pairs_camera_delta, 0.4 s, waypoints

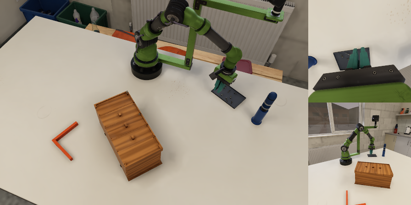R 309 -67 1210, -10 61 79, -70 -61 38, 10. Camera 1014, 1 -58 -82

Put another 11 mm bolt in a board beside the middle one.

position x=+44 y=-1 z=+34 rotation rx=+5.3 ry=+6.0 rz=-5.6
